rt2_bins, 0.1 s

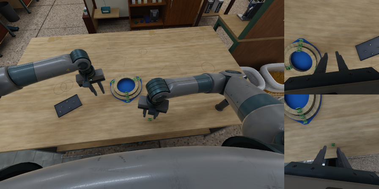R 349 -75 74, 0 5 -100, -29 -96 -5, 44. L 532 207 72, -1 0 -100, -23 97 0, 34. Camera 122 -7 701, 50 -6 -86, -11 -99 0

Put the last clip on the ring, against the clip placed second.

0 127 128 126 126 128 131 167 128 146 128 128 128 133 187
